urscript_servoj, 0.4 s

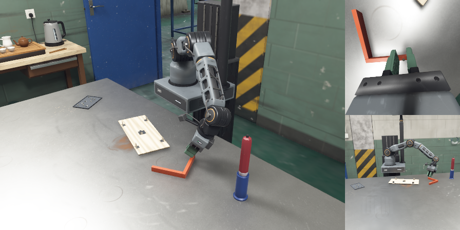R joints -65 63 66 -29 68 -48, 360 454 808, 31 -39 -86, -78 -62 0, 21. Torso joints 480. Base. Camera 964 1217 1477, -50 -73 -47, -82 57 -2
servoj([-1.1427, 1.1011, 1.1467, -0.4998, 1.1930, -0.8374])
rq_move(199)
set_torso([0.480])
set_base([0.000, 0.000, 0.0000])

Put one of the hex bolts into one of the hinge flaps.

servoj([-1.0052, 0.9670, 1.3503, -0.1018, 0.8844, -0.8823])
rq_move(198)
set_base([0.000, 0.000, 0.0002])
